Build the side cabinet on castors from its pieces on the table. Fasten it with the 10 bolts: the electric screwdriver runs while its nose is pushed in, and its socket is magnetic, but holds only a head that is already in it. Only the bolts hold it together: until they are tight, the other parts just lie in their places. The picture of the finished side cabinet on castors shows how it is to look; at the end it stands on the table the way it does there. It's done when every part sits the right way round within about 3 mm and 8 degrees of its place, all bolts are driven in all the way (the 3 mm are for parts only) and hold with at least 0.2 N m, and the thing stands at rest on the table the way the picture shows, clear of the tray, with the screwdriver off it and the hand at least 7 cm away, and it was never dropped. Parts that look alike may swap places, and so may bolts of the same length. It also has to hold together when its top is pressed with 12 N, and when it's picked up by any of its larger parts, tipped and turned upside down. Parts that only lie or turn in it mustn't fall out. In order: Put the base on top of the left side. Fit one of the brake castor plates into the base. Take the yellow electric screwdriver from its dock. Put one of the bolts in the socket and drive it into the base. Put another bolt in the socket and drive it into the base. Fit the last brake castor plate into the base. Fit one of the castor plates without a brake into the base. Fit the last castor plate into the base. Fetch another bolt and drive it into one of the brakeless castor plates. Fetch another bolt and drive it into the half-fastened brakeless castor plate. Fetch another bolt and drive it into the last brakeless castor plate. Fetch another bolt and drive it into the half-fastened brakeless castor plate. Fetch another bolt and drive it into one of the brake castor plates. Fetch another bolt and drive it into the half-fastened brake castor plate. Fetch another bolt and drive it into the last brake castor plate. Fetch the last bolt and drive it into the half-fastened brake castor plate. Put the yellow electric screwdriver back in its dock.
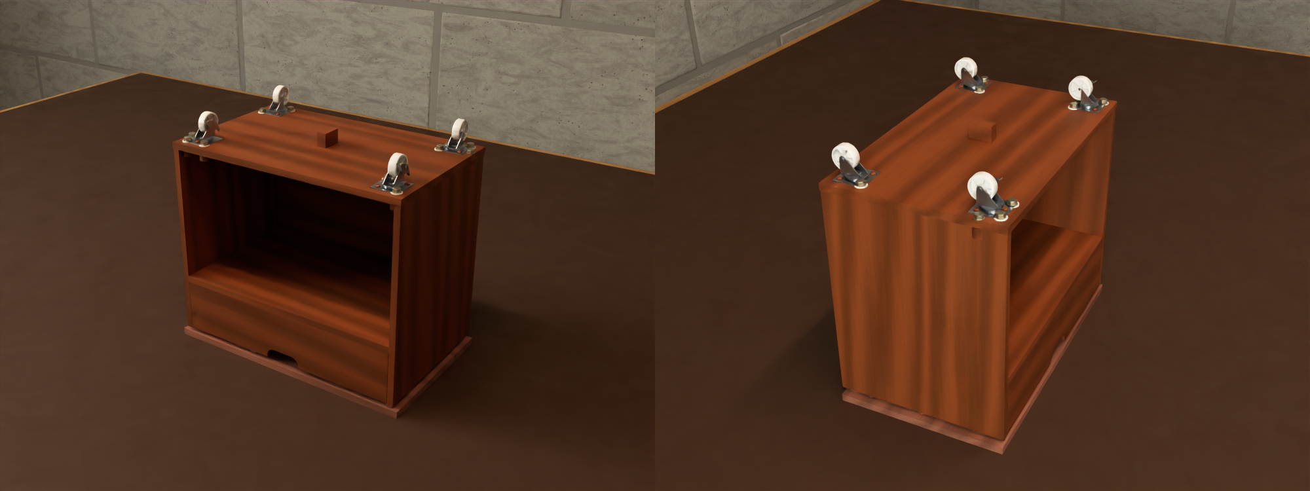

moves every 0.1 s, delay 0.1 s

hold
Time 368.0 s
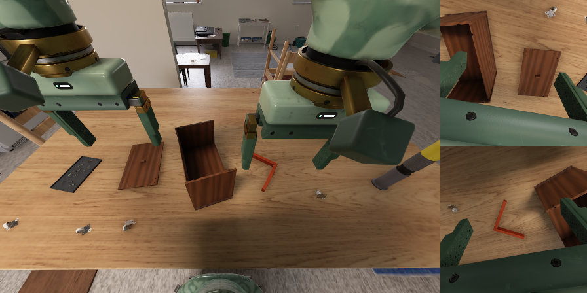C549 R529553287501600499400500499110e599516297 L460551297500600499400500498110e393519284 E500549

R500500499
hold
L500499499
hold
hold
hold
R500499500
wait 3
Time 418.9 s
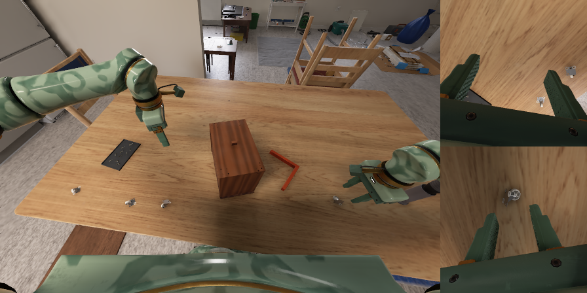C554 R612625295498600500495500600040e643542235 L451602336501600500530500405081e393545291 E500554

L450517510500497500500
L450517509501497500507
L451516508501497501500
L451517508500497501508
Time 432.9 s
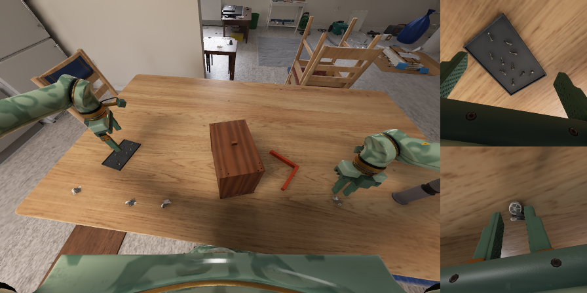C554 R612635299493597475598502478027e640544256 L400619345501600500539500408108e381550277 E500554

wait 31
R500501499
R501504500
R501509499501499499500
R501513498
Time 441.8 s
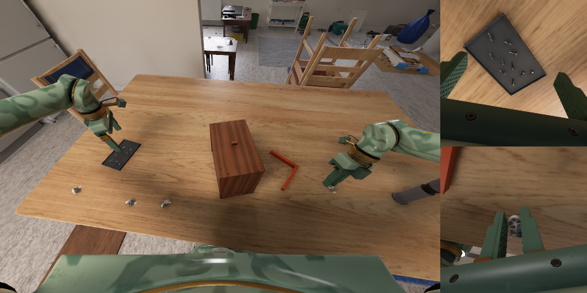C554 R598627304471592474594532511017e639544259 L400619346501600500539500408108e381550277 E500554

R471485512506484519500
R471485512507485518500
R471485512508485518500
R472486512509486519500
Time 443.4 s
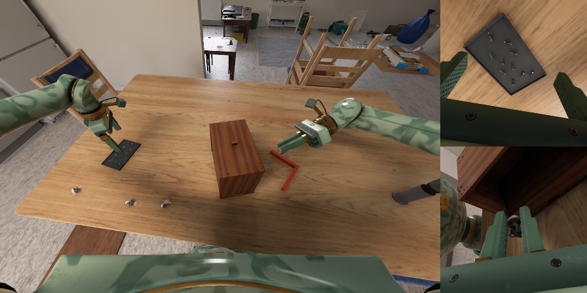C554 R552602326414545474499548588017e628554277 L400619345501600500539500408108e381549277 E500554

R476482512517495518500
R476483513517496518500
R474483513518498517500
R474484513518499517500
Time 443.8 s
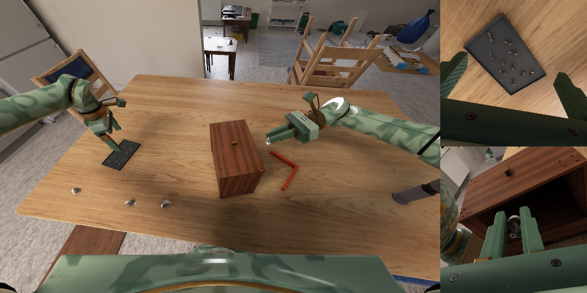C554 R542595331407528476482523596017e624559281 L400619345501600500539500408108e381549277 E500554

R474484513518499517500e486513510
R475484513518500517500
R475484513518500516500
R475492509515500514500
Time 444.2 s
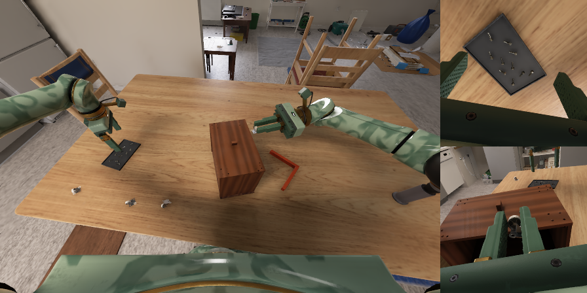C554 R530587337402508480479489597017e616566286 L400619345501600500539500408108e381549276 E500554

R475503503510500509500
R478511498505501504500
R485511497
R492508497
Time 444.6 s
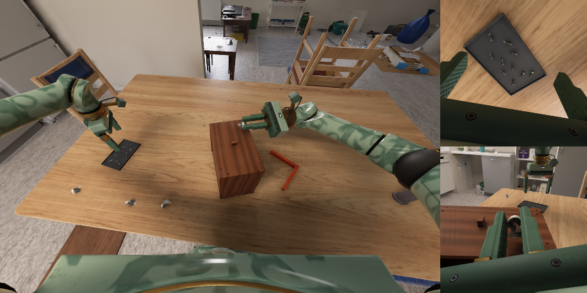C554 R521588338402500480481474595017e611571288 L400619345501600500539500408108e381549276 E500554

R497504498500500500500
hold
hold
hold
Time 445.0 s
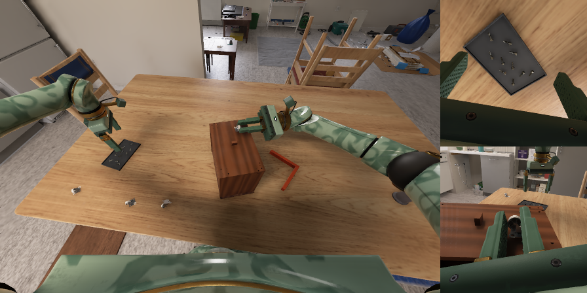C554 R519590338402499481481474595017e609573288 L400619345501600500539500408108e381549276 E500554

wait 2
R500500500
R501502500
R501503500
R501503500
R500502499
R500499499
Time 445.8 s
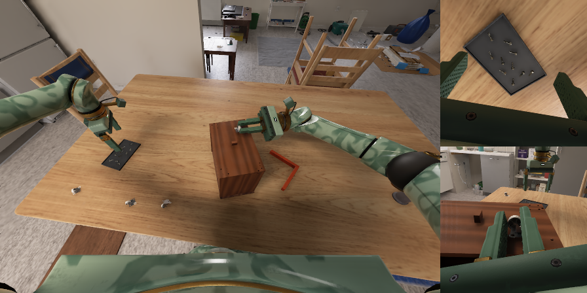C554 R519591338402499481481474595017e609573288 L400619345501600500539500408108e381549277 E500554

hold
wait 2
R500500500500500500497
hold
hold
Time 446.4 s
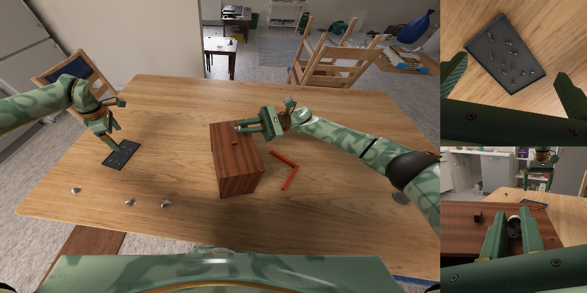C554 R519591338402499481481474595017e609573288 L400619345501600500539500408108e381549276 E500554

R500499499500500500513
hold
hold
hold
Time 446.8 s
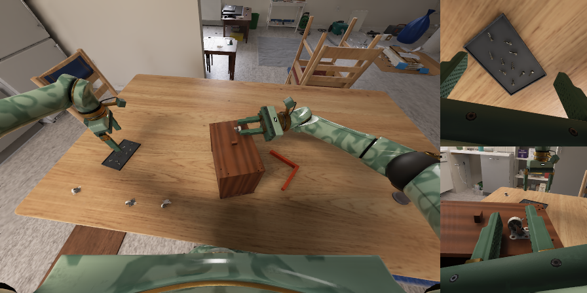C554 R519591338402499481481474595030e609573288 L400619345501600500539500408108e381549276 E500554

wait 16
R502498500
R506494501
R511489502500500498504
R515485503500500494500
R512486503500501487500
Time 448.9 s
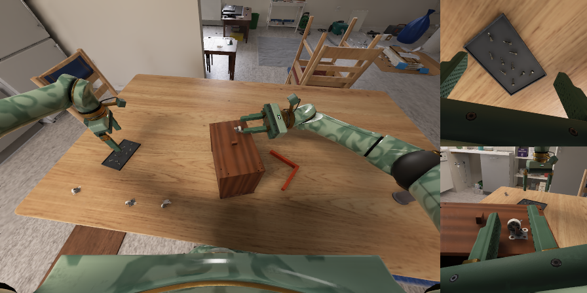C554 R522588338402502481481475595034e611572288 L400619345501600500539500408108e381549276 E500554

R504493501500501479500
R497497499500501474504
R496499498500501473500
R497499498500502472503
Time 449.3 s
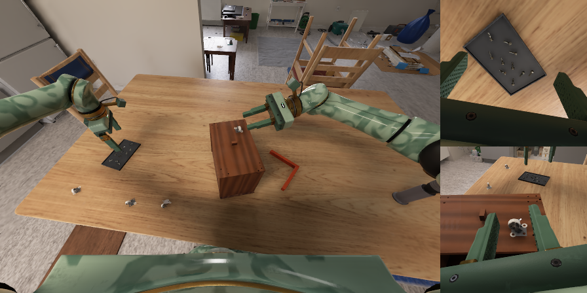C554 R523585339408535482475483595038e616557290 L400619345501600500539500408108e381549276 E500554

R498500499500503472500
R498500499500503472504
R499500500501504472500e488459514
R499499500501504472500
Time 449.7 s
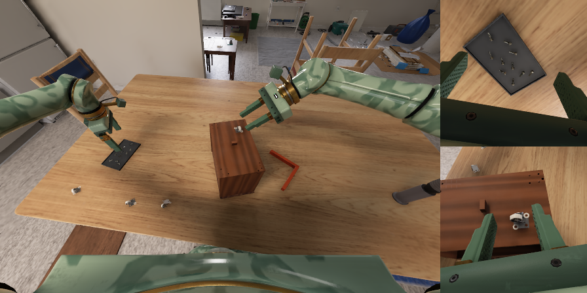C554 R522586338425564485474491596045e614546294 L400619345501600500539500408108e381549277 E500554

R499498499501504473500
R499497499502505473503
R500497498503505472500
R500496499503505472500
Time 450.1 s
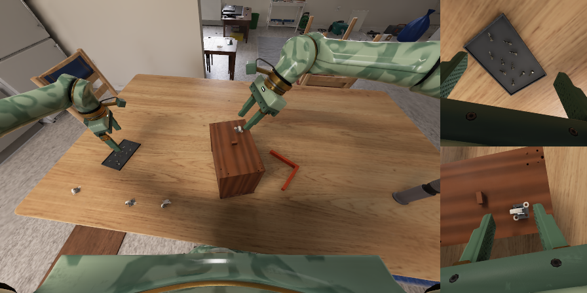C554 R521585338458591492479499598048e603526301 L400619345501600500539500408108e381549276 E500554

R500495499503505472500
R500498500503505475500
R500502500503504479500
R500507500502503486500
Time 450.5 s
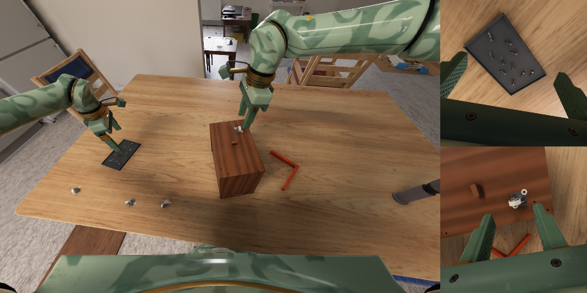C554 R521585338492600498486501599048e587514304 L400619345501600500539500408108e381549277 E500554

R500510499501501493500
R500510498
hold
hold
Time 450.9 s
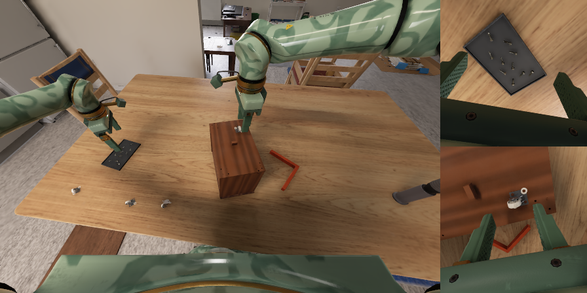C554 R521589338498600499487501599048e584514305 L400619345501600500539500408108e381549276 E500554

hold
hold
R500500500
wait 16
R500500499500500500497
R500502499
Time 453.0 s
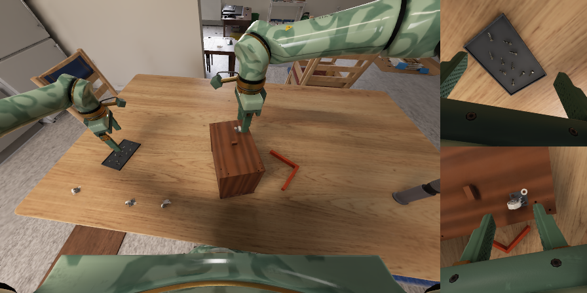C554 R521589338498600499487501599048e584515305 L400619345501600500539500408108e381549276 E500554

R501505500500500500497
R501509501500499499500
R501512501500499499497
R500511501500499500500
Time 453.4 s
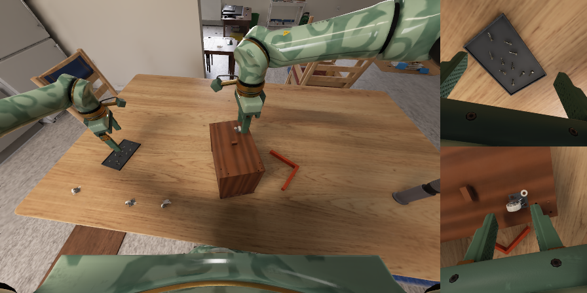C554 R521592338499600499486501599039e583516306 L400619345501600500539500408108e381549276 E500554

R500508500500499500497
hold
R500501499500500500497
hold
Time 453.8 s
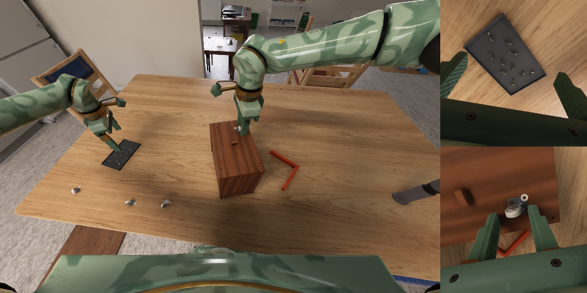C554 R521594338499600498485501599033e583518307 L400619345501600500539500408108e381549276 E500554

R501500500500500500497
hold
R500499500500500500497
R500499499
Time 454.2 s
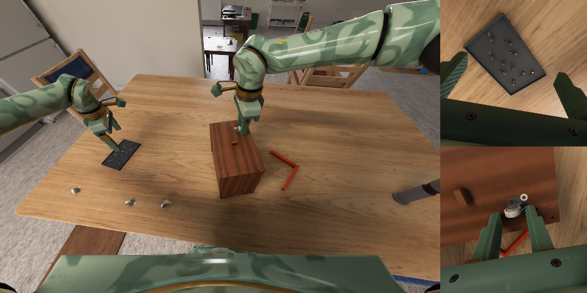C554 R521595339499600498485502599027e583518307 L400619345501600500539500408108e381549276 E500554

R500499499500500500497
hold
R500500500500500500497
hold
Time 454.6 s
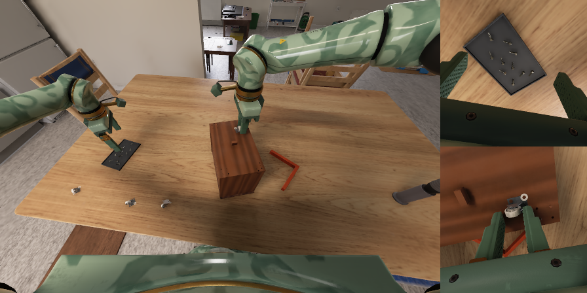C554 R521594339499600498485502599021e583518307 L400619345501600500539500408108e381549276 E500554

R500500499500500500497
hold
R500499499501500500497
hold
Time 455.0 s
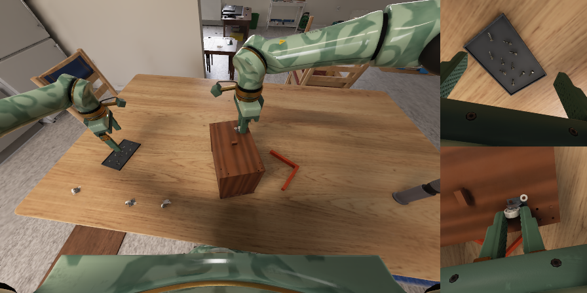C554 R521595338499600498485502599017e583518307 L400619345501600500539500408108e381549276 E500554

R500499500500500500497
hold
R500500499500500500497
hold
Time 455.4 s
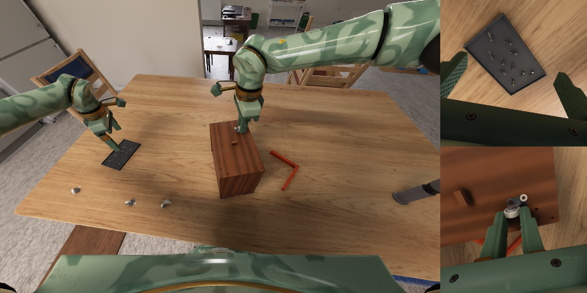C554 R521594339499600499485501599017e583518307 L400619345501600500539500408108e381549276 E500554

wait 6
R500498500
R500492500
R500486501500501500500
R500482501500506500500
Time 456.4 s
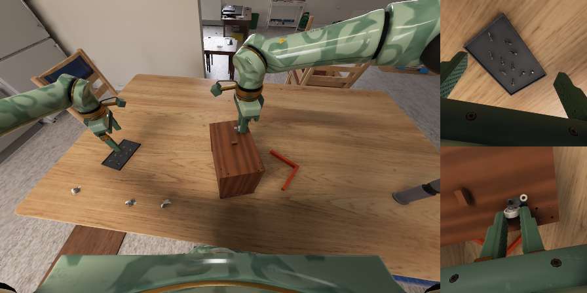C554 R521593339499600499485501599017e583516306 L400619345501600500539500408108e381549276 E500554

R500483502500513500500
R500489502500519500500
R500496503500523500500
R500499504500525500500
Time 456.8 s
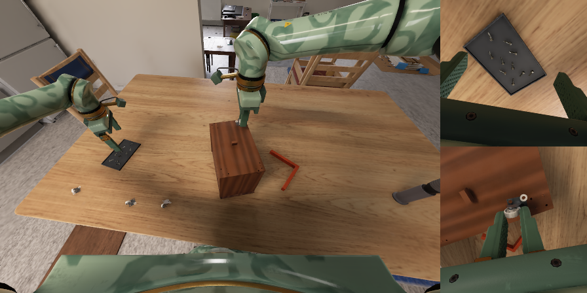C554 R521587340499600499505501600017e583514306 L400619345501600500539500408108e381549276 E500554

R500500504500526500500
R500500504500526500500
R500500504501525500500
R501500505501525500500
